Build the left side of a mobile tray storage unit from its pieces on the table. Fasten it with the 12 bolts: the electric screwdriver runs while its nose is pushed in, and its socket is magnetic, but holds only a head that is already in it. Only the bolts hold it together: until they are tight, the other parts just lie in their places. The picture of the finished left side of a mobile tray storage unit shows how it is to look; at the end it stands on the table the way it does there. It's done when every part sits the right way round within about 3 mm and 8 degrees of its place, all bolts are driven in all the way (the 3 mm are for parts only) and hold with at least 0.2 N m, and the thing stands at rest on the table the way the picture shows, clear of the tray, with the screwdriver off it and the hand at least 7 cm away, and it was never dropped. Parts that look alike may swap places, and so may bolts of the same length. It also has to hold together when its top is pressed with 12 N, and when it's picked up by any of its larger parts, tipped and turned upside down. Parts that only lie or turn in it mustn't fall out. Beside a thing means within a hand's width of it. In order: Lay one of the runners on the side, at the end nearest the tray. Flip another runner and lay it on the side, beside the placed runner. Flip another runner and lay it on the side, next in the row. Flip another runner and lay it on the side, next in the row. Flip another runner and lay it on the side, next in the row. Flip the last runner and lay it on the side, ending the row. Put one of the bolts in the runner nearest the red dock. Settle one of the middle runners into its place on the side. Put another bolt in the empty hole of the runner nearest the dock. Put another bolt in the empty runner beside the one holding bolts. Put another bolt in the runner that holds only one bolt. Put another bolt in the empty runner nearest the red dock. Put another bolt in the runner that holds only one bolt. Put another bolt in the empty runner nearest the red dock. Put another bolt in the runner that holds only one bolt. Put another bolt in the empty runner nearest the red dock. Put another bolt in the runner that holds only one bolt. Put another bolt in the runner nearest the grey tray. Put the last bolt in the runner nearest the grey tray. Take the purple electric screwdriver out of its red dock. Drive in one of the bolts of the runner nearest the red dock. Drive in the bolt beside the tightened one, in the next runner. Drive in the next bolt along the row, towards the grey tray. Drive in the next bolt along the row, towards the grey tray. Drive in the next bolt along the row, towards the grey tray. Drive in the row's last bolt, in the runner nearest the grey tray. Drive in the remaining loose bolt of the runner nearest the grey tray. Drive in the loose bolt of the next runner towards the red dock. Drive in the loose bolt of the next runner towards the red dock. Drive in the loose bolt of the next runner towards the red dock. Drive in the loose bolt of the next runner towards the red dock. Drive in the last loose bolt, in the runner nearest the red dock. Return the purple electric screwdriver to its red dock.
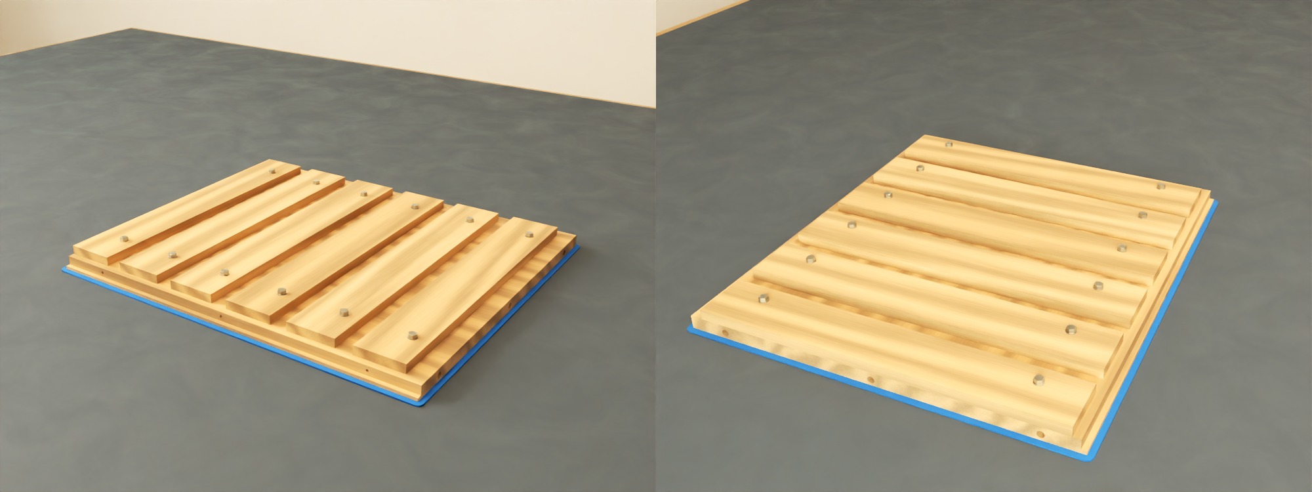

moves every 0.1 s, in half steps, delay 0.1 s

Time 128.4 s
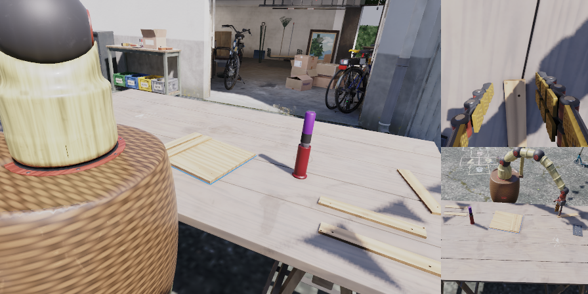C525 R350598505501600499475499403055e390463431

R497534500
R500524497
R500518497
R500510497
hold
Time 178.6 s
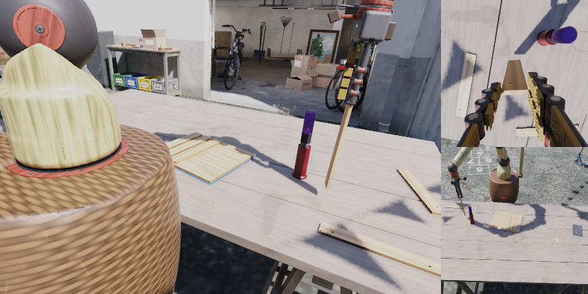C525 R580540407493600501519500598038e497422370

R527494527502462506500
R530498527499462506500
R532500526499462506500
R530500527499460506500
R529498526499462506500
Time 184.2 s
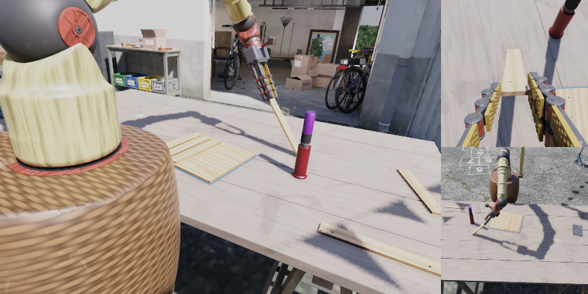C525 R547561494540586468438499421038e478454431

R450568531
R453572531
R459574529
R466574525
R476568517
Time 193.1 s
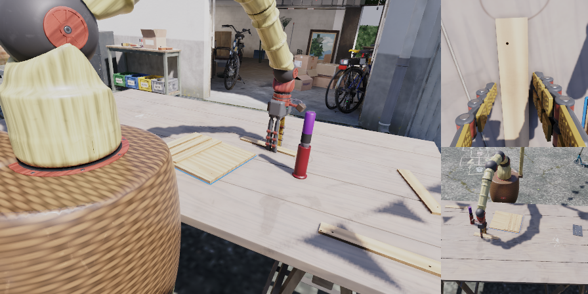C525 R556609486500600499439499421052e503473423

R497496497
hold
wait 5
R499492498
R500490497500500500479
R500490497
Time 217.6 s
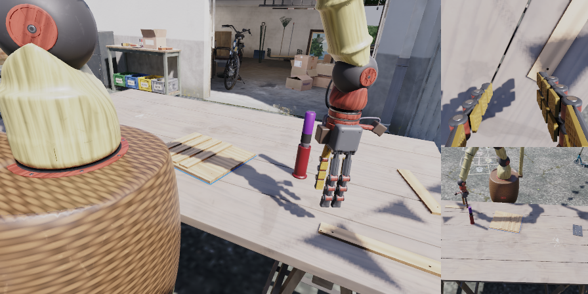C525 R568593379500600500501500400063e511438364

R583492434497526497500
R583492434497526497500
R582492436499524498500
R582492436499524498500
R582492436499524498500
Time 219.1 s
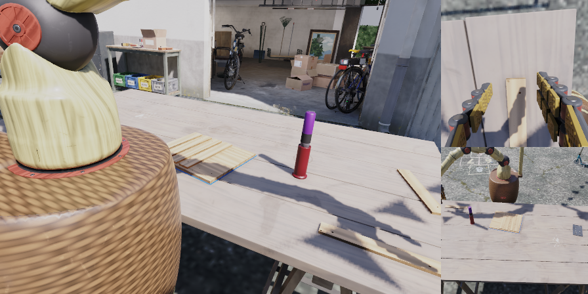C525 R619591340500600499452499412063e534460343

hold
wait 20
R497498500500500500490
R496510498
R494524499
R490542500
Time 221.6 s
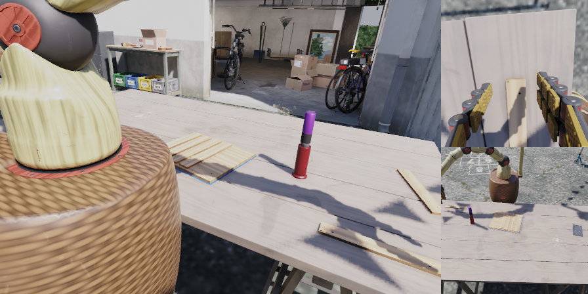C525 R619592340500600499452499412063e534461343

R488550502
R488548502
R493538504
R494528502
R497520500
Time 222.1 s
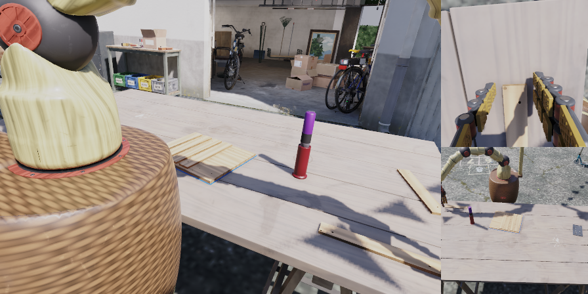C525 R618605341500600499452499412053e537468343

R499508498
hold
hold
hold
hold
hold
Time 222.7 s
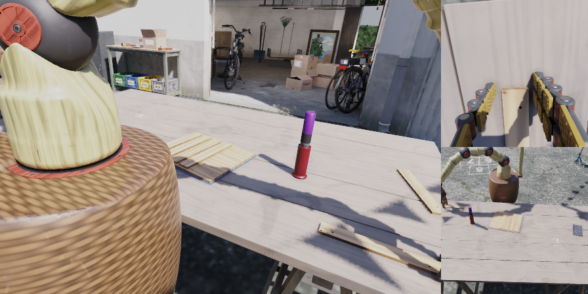C525 R617608341500600499452499412053e538470343

R496496498
R494496499
R494498499
R496500498
R497502497
R499500498
R498500501
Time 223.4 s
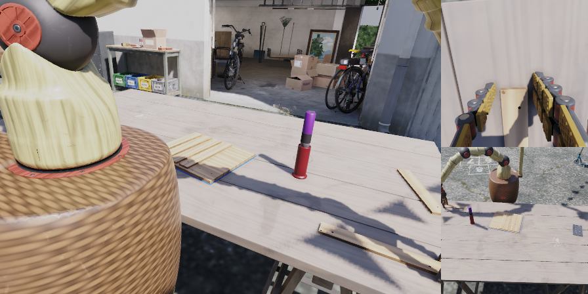C525 R617609340500600499452499412053e538470343

R498500501
R497496500
hold
hold
hold
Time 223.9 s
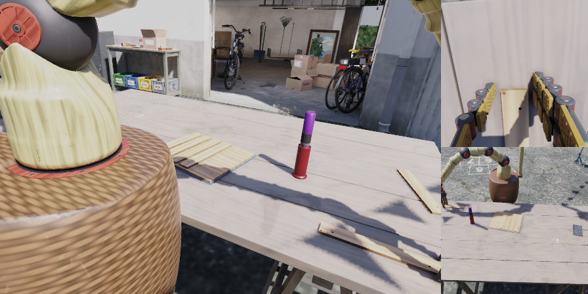C525 R617609341500600499452499412052e538471343

hold
hold
hold
R497496500500500500484
hold
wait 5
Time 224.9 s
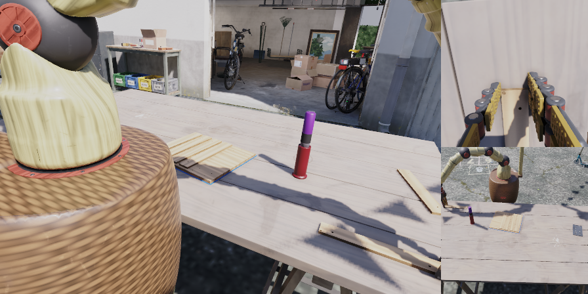C525 R617609341500600499452499412038e538470343

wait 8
R497486500
R497472500
R498458501
R500450500
R500434500
R498416501
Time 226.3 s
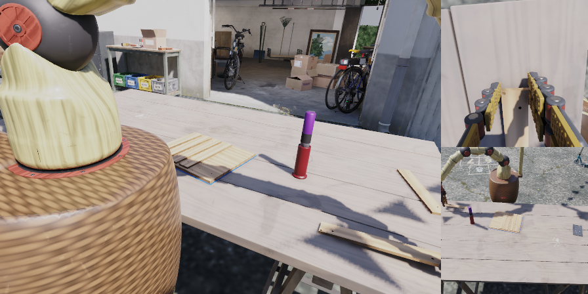C525 R617602341500600499452499412038e536466343

R498402501
R496396501
R496394501
R498392504
R500394503
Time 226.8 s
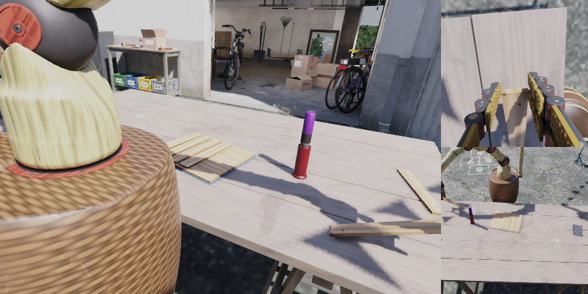C525 R617578341501600499452499412038e529451343

R500398500
R497402497
R495402497500502500500
R481408505496504493500
R462418520490506485500
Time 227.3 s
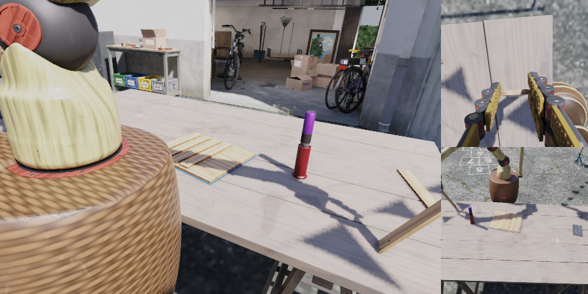C525 R617552341501600499451499413038e521438344

R444442538487506477500
R435470553483508473500
R433492557482510471500
R438502556480510472500
R439504552481510474500
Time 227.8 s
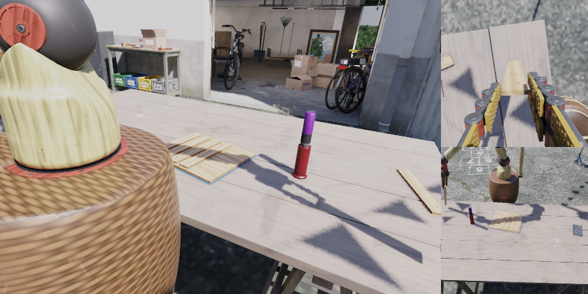C525 R604540352521597485445499416038e499421352

R441502551483510476500
R452498542485508479500
R464496529490506485500
R479496515494504492500
hold
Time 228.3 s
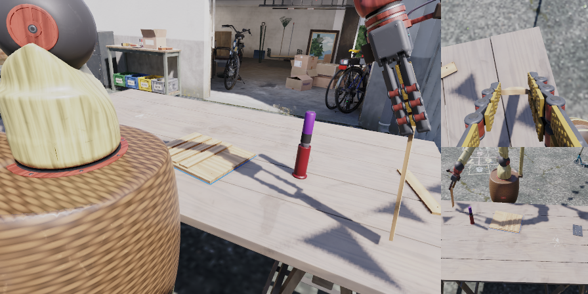C525 R590541364539587469439499421038e485417360

hold
hold
hold
hold
R494502499
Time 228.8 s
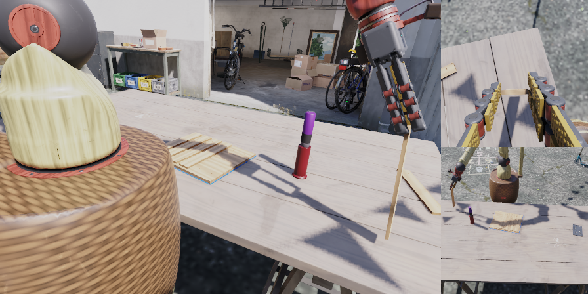C525 R590541365539586468438499421038e484417361

R493518501
R481532508
R459536526
R438530541
R425516551
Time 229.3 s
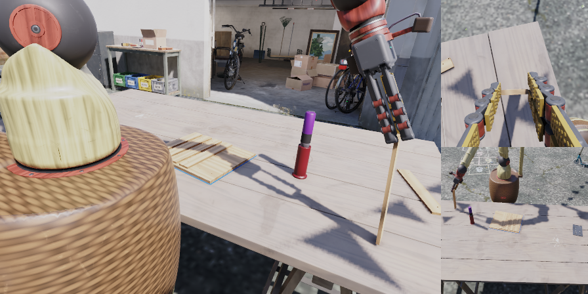C525 R586548367539586468438499421038e484419362

R422516551
R428522551
R434530552
R432536553
R431540551
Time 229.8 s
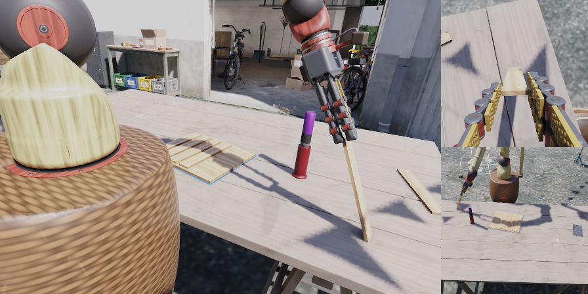C525 R567554381540586468438499421038e477419368

R434544549
R440550547
R445558543
R446566539
R451572538
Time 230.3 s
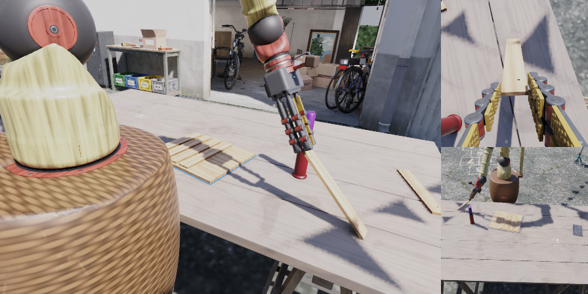C525 R551568394540586467438499421038e475424377

R454576535
R459578529
R467574522
R476564515
R482554510504500502500
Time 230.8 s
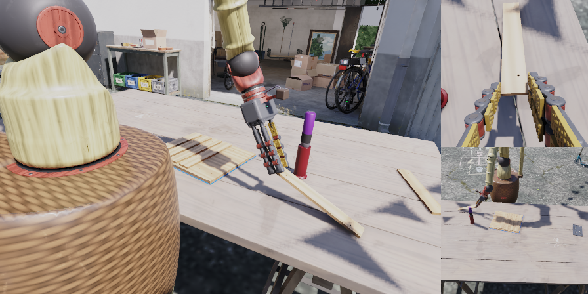C525 R540588403540586467438498421038e478437389

R488546507
R490542503504498502500
R490542500503498503500
R490538500505500506500
R492530499511500514500
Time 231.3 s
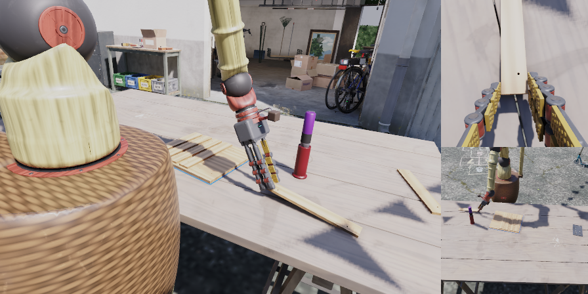C525 R537602405538587469439499421038e482446394

R497518497518500522500
R503506495523500528500
R506502495523500531500
R506500495523500531500
R505502496523500528500
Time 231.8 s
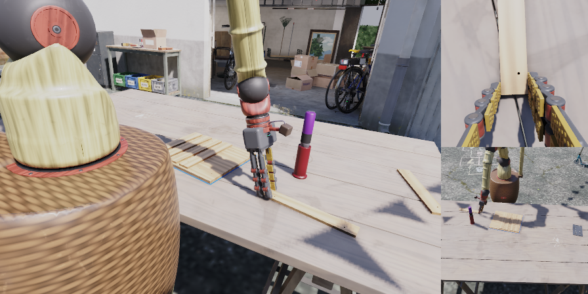C525 R537607405520596483439499421038e493444391

R505502496520500525500
R503500495516500520516
R502500496510500512500
hold
hold
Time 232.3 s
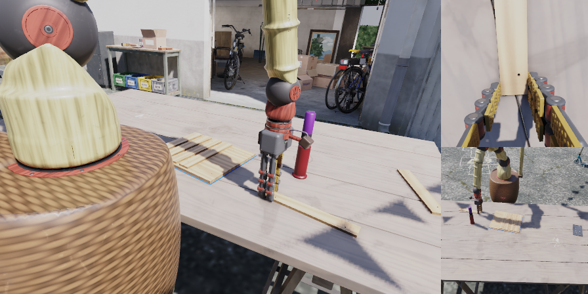C525 R538608404501600498439499421038e508440387

hold
hold
hold
hold
hold
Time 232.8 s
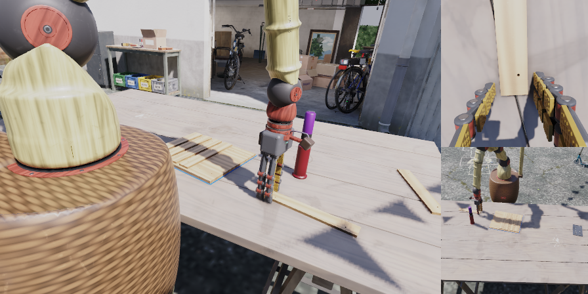C525 R538608404500600498439499421054e509440387

hold
R497496500
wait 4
R499484498
R499466498502500499508
R515452487
R537448470500500500500
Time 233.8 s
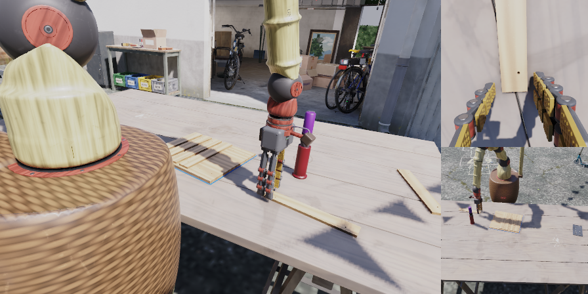C525 R538605404500600499439499421054e507438386

R560458453
R572474443
R577486440
R579488438
R571490442
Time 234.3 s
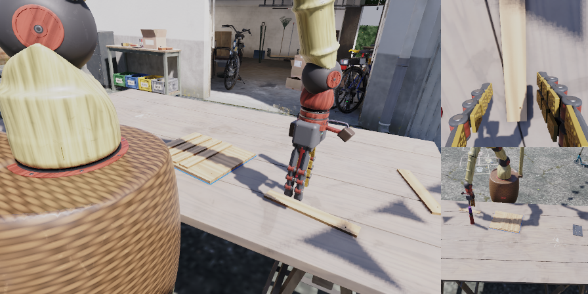C525 R554597392500600499439499421062e510434374

R565492447
R551492458
R536494471
R516494485
R503496495
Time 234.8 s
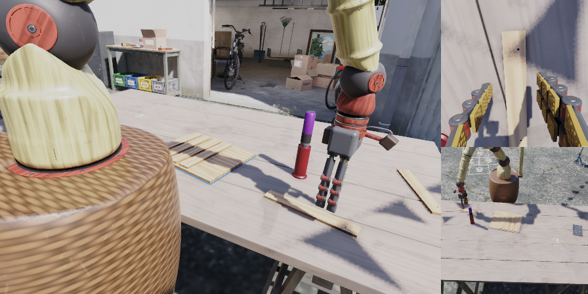C525 R571596379500600499439499421062e517437366

hold
R497496500
hold
hold
hold
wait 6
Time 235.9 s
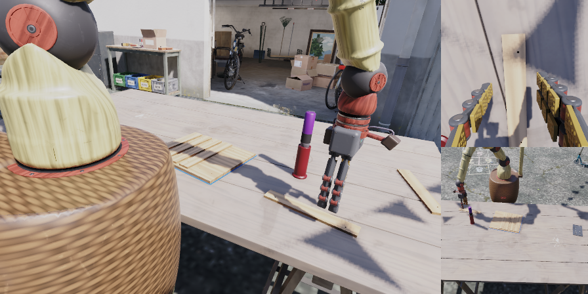C525 R571595379500600499439499421062e517437366

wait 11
R497498500500500500490
R490510503
R482526510
R479538512
R483540511
R491534505
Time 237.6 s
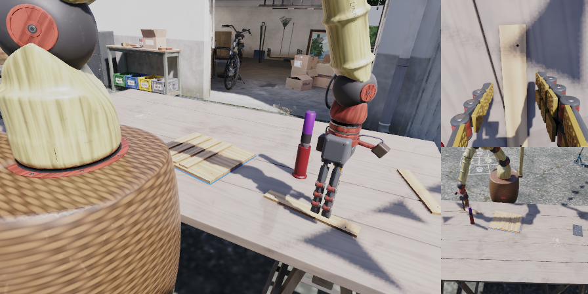C525 R568601381500600498439499421059e519440368

R496526501
R499512498
hold
hold
hold
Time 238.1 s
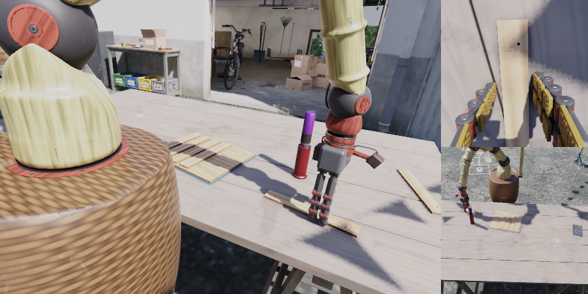C525 R567607381500600499439499421052e521445369

R497498500
hold
R497498500
R496500501
R494502499
R496502498
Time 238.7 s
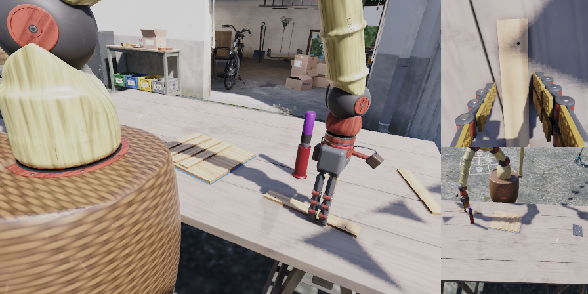C525 R567608381500600499439499421052e521445369

R497502500
R497502500
R497502500
R497496500
hold
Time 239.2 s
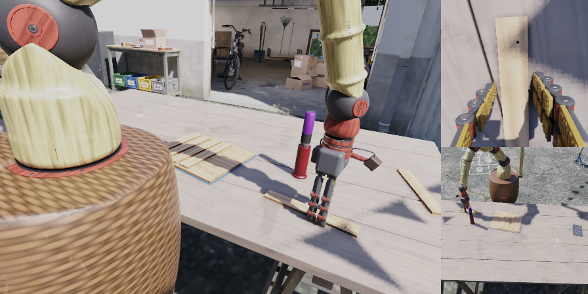C525 R567609382500600499439499421052e522446369

hold
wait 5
R499494498
R497490497500500500479
R497490497
hold
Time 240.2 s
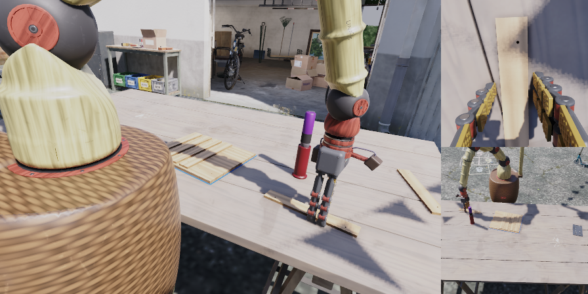C525 R567608381500600499439499421052e522445369

hold
hold
hold
hold
hold
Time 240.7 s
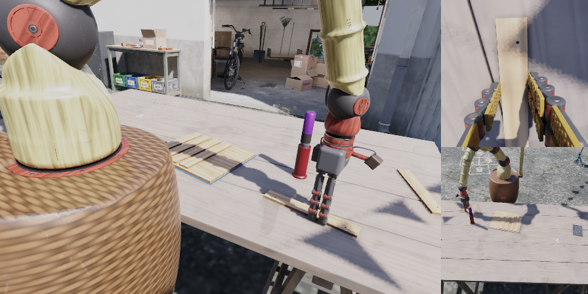C525 R567608381500600498439499421038e521445369

hold
hold
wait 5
R497486500
R497466500
R493448504500504500500
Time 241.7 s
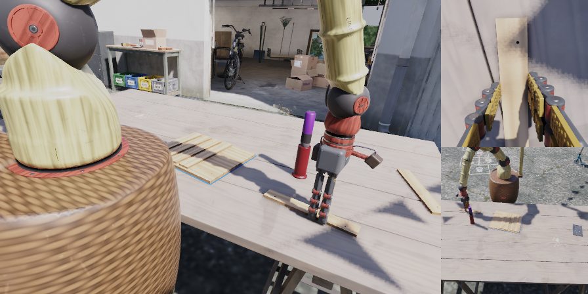C525 R567607381500600498439499421037e521445369

R483436514500510500500
R463446530500520500500
R441466551500534500500
R424488565500546500500
R419494571501550502500
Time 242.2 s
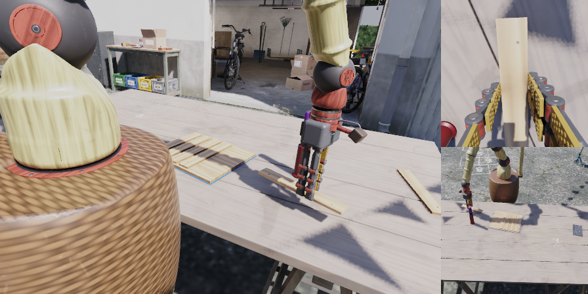C525 R559595388501600498427499431037e511434372

R419494571501550502500
R418492567501550502500
R419494569503550500500
R420498573503550500500
R426502576501550502500
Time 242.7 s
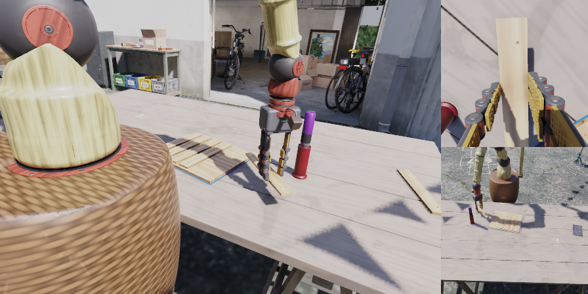C525 R538594406500600498404500471037e500430384

R427502575501550502500
R423498573501550502500
R419494574503550500500
R417494573503550500500
R420498573501550502500
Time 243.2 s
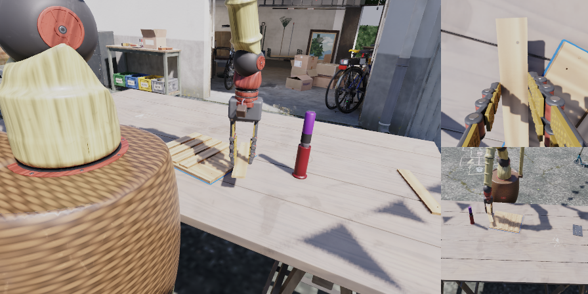C525 R518595427500600498401500517037e488430397

R425500569503548503500
R431502567503546503500
R441510554501538502500
R458522537501526502500
R475532520503516500500
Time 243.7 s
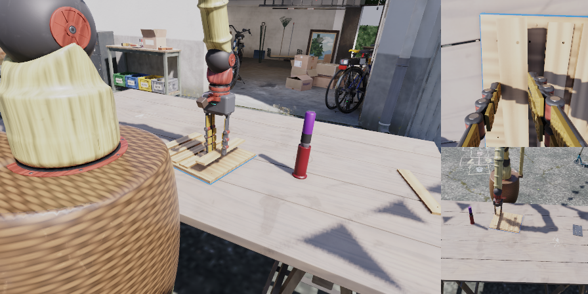C525 R498597445499600498418501557037e476431408

R489534506
R499524498
R503510497
hold
hold
